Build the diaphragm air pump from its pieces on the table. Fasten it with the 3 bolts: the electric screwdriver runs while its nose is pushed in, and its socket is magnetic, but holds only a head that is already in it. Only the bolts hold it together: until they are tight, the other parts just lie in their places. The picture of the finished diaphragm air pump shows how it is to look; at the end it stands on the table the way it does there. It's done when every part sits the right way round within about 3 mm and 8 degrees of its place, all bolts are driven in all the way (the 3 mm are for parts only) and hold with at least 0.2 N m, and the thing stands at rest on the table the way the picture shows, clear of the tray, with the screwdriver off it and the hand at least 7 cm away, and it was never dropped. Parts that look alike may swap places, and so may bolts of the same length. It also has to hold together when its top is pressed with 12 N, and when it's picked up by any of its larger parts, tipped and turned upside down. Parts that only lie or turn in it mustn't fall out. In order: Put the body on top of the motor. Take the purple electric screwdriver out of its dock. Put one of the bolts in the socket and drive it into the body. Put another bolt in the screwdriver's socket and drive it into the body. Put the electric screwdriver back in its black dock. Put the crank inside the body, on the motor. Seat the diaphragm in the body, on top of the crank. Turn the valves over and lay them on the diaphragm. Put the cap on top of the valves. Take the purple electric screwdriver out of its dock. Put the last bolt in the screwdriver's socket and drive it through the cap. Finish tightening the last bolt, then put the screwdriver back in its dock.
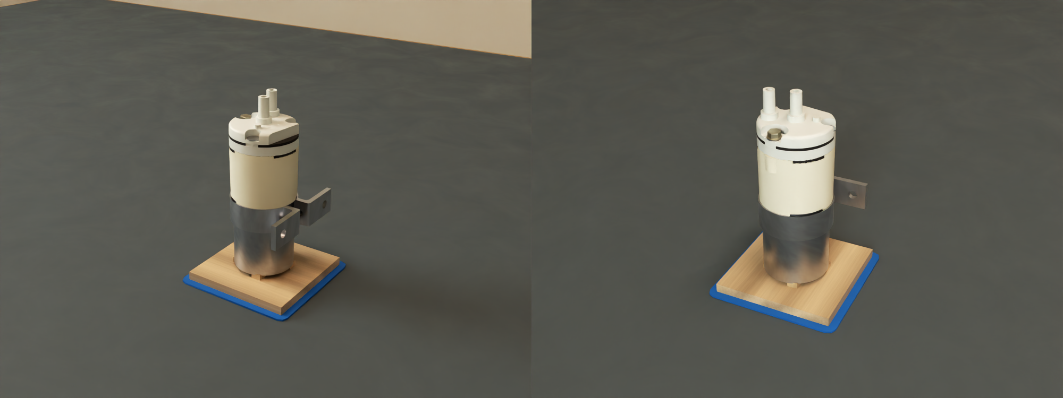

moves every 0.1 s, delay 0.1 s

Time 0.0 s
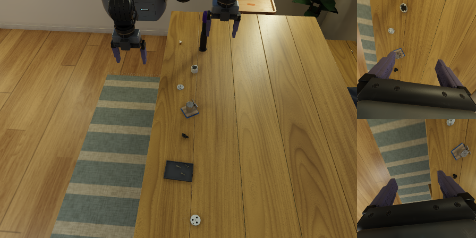C554 R454661437500600500599500490094e398574493 L544649460500600500600499491094e570580529

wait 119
R500498500 L500498500
R500493500e500493500 L500493500e500493500
R500487500e500486499 L500487500e501486500
R500481499e500480499 L500481500e501480500
R500477500e500476500 L500477500e500476500
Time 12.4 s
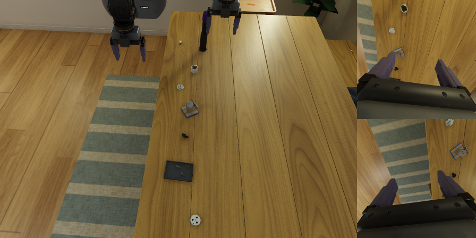C554 R454657437500600500599500490094e398571493 L544644460501600500600499491094e570577529

R500472500e500472500 L500472500e500472500
R500469500e500468499 L500469500e501468499
R500467500e500464498 L500467500e502465499
R500467500e500461496 L500467500e504462498
R500468500e500459493 L500468500e507461498
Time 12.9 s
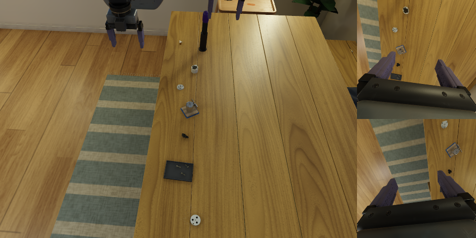C554 R454640437501600500599499490094e398557495 L544627460500600500600500491094e568562530

R500471500e499459491 L500471500e510462496
R501475500e499460490 L500474500e513464495
R501479500e499463489 L500479500e515469495
R500485500e499468488 L501485500e515474495
R500492500e499476489 L500492500e514481495
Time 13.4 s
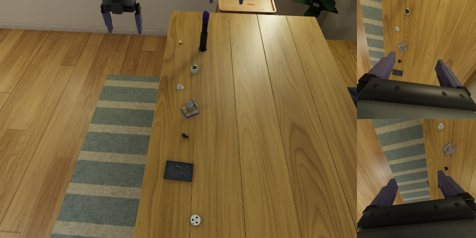C554 R454626437501600500599499490094e398544496 L544613460500600500600500491094e567548531

Re499484491 Le511488496
hold
hold
hold
hold
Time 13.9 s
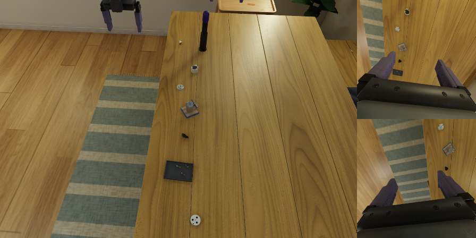C554 R454625437500600500599500490094e398538493 L543612460500600500600500491094e570544529

hold
L501500500
L502500501500501501500
L504501501499502502500
L506503501498504502500
L508504501498505503500
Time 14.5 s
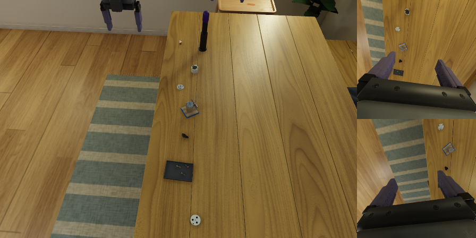C554 R454625437500600500599500490094e398538493 L544612460499600499599501490094e571545530

L509505502498506504500e509509510
L510507502497508504500
L510509501496510505500
L510511501496511506500e513518512
L509513501495513507500
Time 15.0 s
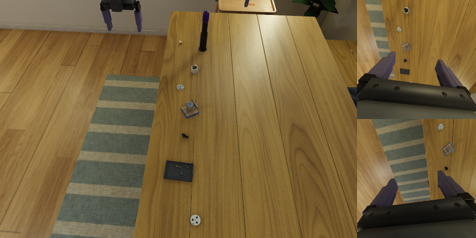C554 R454625437501600500599499490094e398538493 L550616461491599494597508475094e578552536

L507515500494515507500
L504517498493516507500
L501519497492518507500
L497521496491520507500e514531504
L493523494490521506500e514534499
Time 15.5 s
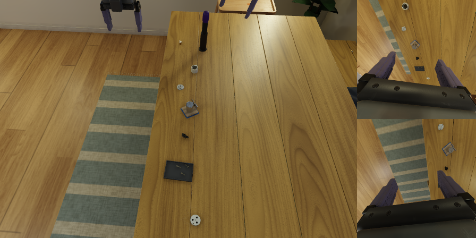C554 R454625437501600500599499490094e398538493 L553625460474596488583516447094e585566541

L488523491489523506500e512535495
L483522489488525506500e510535491
L479522488487527506500e508534487
L474520486486528505500e506531483
L470518485485528503500e504529480
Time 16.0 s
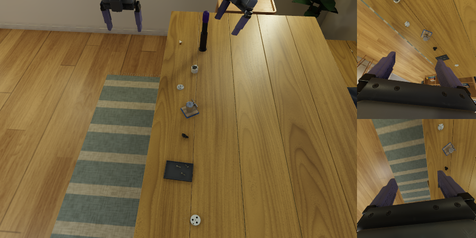C554 R454625437501600500599500490094e398538493 L545637455455588484548509412094e592585538

L466516485484529502500e502526476
L464514486483530502500
R500500499 L463511486483531501500
L462510487483531499500
L462507487482530499500e494512468
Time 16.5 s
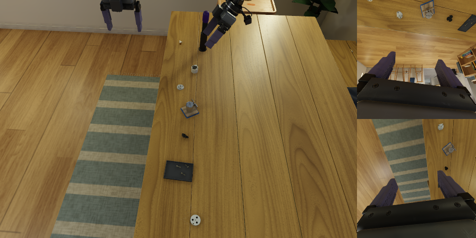C554 R454625437500600500599500490094e398538493 L526646447443582488492480402094e592598524

Re500500500 L465506490483529498500e493504471
L467505491483529497500
L465502491480533495500e490493467
Re499499501 L469500491482529494500e489487471
L477503495485525494500e490488477
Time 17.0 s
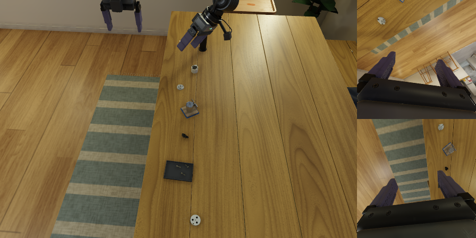C554 R454625437500600500599500490094e398537493 L506649441442581494442454433094e588600507

L480503496486524494500e490489480
Re499498499 L483501495487522494500
L487500496488520494500
L490501496489518495500e492487487
L493503498491515495500
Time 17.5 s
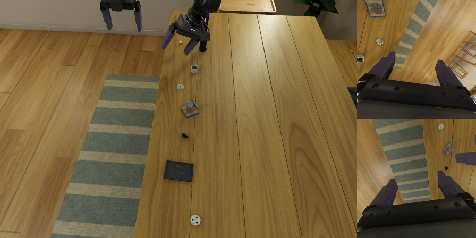C554 R454625437500600500599500490094e398538493 L495650438450587496415451483094e581591494

L495500497492513495500e493488491
L496501497493511495500
L497500497494509496500e494489495
L498501499496507497500
L500499499498504498500
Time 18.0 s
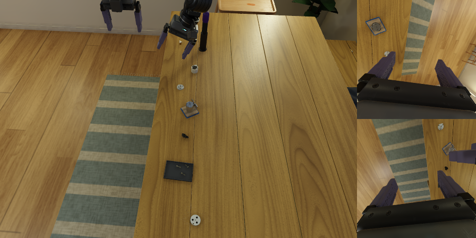C554 R454625437500600500599500490094e398538493 L493651437457590495410457508094e578587490

L500500499499502499500
hold
hold
hold
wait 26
B500500506
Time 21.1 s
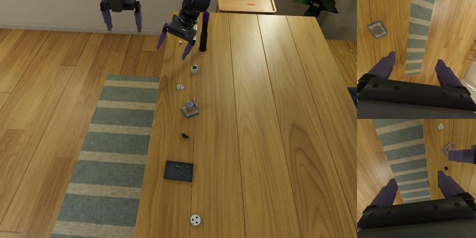C554 R454625437500600500599500490094e398538493 L493651437458591494410459513094e578586490

B501500518
B502501531
B503501542
B503501552
B504501561
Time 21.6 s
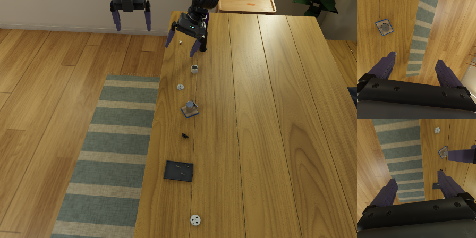C554 R466625437500600500600500500094e407538486 L505651441459591490409459503094e585586506

B504502567
B505502572
B505502575
B505502575
B504502573
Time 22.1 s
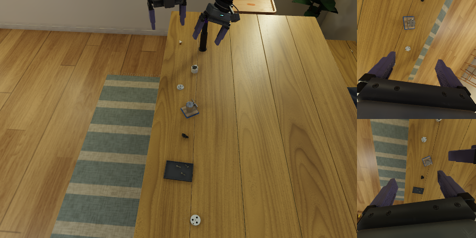C554 R494625443500600500597500525094e423538476 L531651456463591480411459481094e593586535

B504501569
B504501563
B503501555
B503501545
B502501534
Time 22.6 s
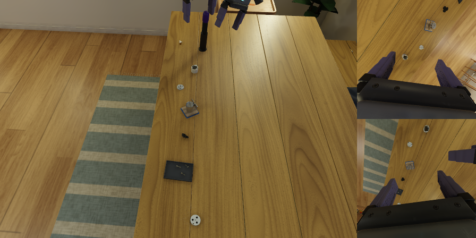C554 R521625456500600500588500548094e444538470 L553651478469591471419459459094e593586570

B501501523
B501500510
hold
hold
hold
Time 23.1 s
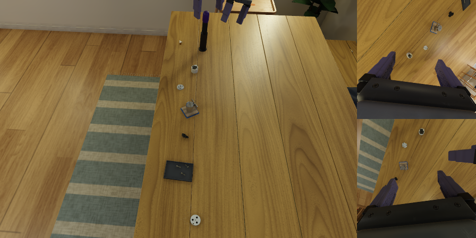C554 R528625460500600500584500555094e450538469 L559651485471591469422459453094e592586580

hold
hold
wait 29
L498503501500502499460
L494511502499508496460
L489520503499514493460
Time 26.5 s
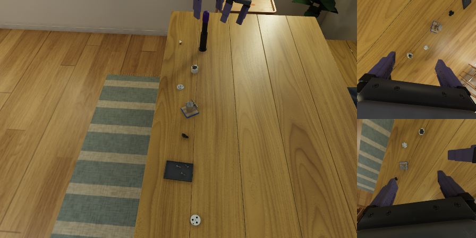C554 R528625461500600500584500555094e450538469 L558652485471591470420460455094e592586579

L484529505499520490500
L481533505499525488460
L479533504500526488500
L479532503500526489500e499500471
L479533504500527490500
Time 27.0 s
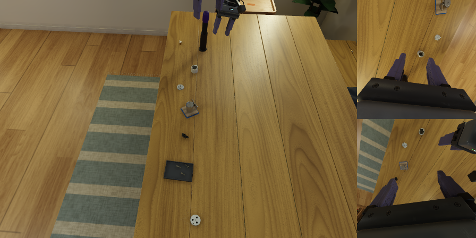C554 R528625461500600500584500555094e450538469 L548669487479596480403478495050e592587570

L479534505501527491500
L478534506501527491500
L477533506501527491500
L478534506502527492500e490507459
L479534504503527493500
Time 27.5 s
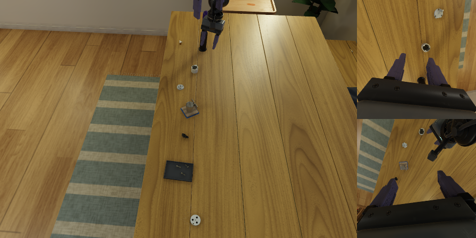C554 R528625461500600500584500555094e450538469 L536687491488599490411494545050e590590551

L480534502504527493500
L479534503504526494500
L481532504503524495500
L486532504503518497500
L491532503502510498500
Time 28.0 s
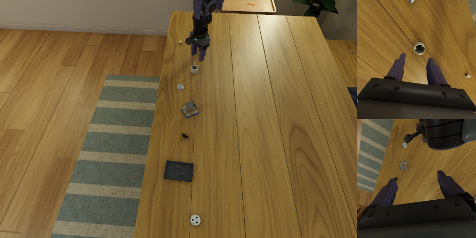C554 R528625461500600500584500555094e450538469 L525706493497600500443498582050e581598528

L496528501500504499500e492516489
L499521500500501500500
L501512500
hold
L500501500
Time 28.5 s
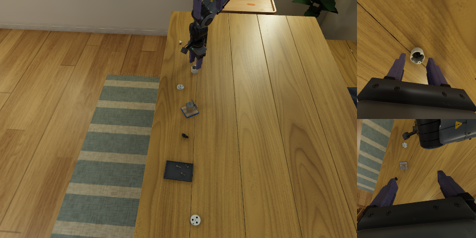C554 R528625461500600500584500555094e450538469 L524718493499600502448498585050e577606522

hold
hold
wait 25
L500504500
L500509501
L499512502
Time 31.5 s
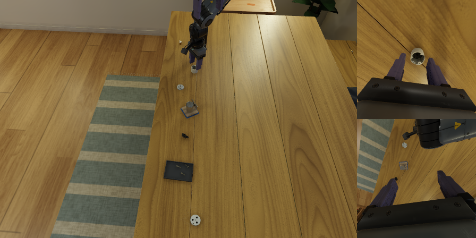C554 R528625461500600500584500555094e450538469 L524719493499600502448498585050e577606522

L499512501499501499500
L500511501
L500510501
L500507501
hold
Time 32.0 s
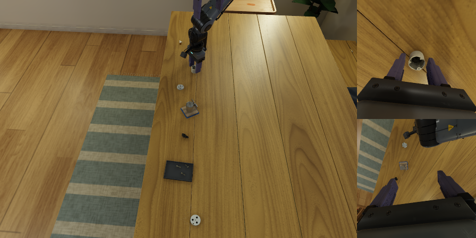C554 R528625461500600500584500555094e450538469 L523725494499600501448499586050e576611522

hold
hold
L500500500500500500495e503508506
hold
hold
hold
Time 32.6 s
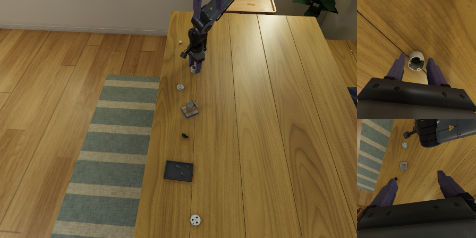C554 R528625461500600500584500555094e450538469 L523726494499600501448499586049e577613523

L500500500500500500495
hold
L500500500500500500495
hold
L500500500500500500495
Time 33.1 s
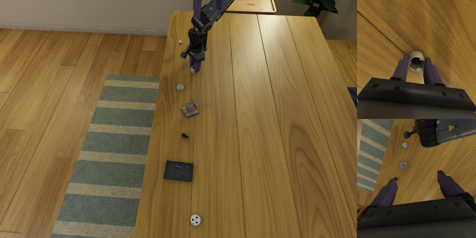C554 R528625461500600500584500555094e450538469 L523726494499600501448499586036e577613523

hold
L500500500500500500495
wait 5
L500491500
L500479500
L500472500
L500472500
L500472500
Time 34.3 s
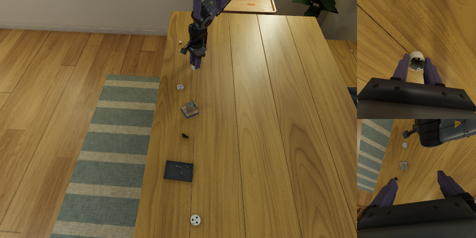C554 R528625461500600500584500555094e450538469 L523718494499600501448499586035e578608524

L499472500
L499480501
hold
hold
hold
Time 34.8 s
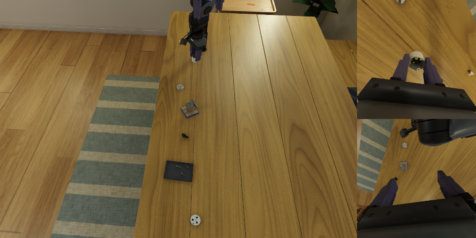C554 R528625461500600500584499555094e450538469 L523706494500600501448499586035e579601525

hold
hold
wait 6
B500495500
B500482500
B500467500
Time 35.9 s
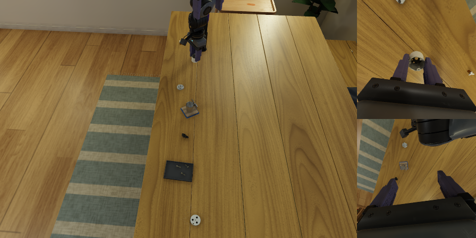C554 R527625460500600501584499555094e449538469 L522707493500600501448499586035e579601525

B500455500
B499449500
B499450500
B500459500
B500473500
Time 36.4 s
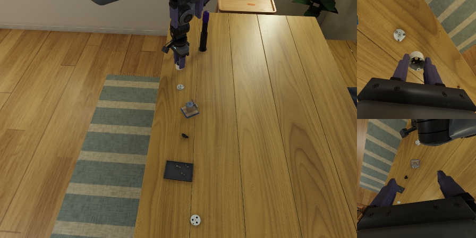C554 R505625446500600500584500554094e429538456 L500707479499600501448499586035e559601512

B500489500
hold
hold
hold
hold
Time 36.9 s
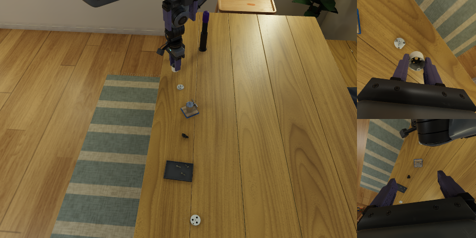C554 R502625444500600501584499555094e424538452 L497707477500600501448499586035e553601508

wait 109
R500500500500500500466
R496505497500503498500 L501499496500495500500
R491511492501506496500 L503498491500488500500
R484518486503510493500 L505496484500480500500
R479524482503514490500 L507495478500474500500
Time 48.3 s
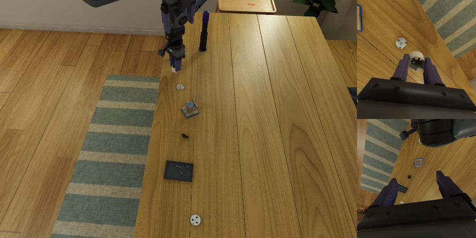C554 R500627442503600501586497551081e421538448 L498706475499600501441499581035e553601508

R478527480504515489500 L507494475500472500500
R479528480505515489500 L507494476500471500500
R479529480506516490500 L507494477500470500500
R479529481506516490500 L507494477500471500500
R478529480506515490500 L507495476500471499500
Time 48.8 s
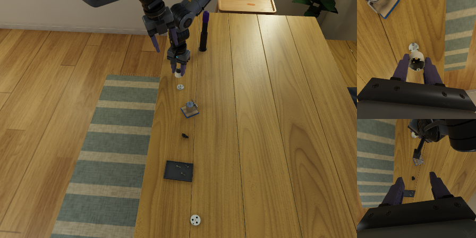C554 R488642431524597505594476523060e400547425 L501703462499600501408498539035e551602506

R478528480507514490500 L507496476500471499500
R479529481508514490500 L507495476500471500500e494500492
R482529483509515489500e461531481 L509495477500471500500
R490531488511516489500 L508494478500470500500
R501532492512516488500e478541481 L507493477500470500500e492495490
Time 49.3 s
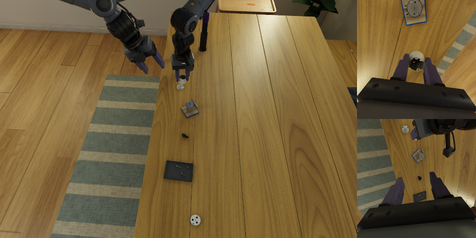C554 R477659421544589509590457491060e378564412 L505701449499600501401499483035e548603501

R508538499514516488500e482554483 L507496480500471500500e491495490
R513536501515516488500 L508494479500471500500e490489489
R515536503516516488500e492549491 L508494478500471500500
R515535503516516488500 L507494477500471499500e489497489
R513537505518515488500e495551497 L506496480500471500500e487492488
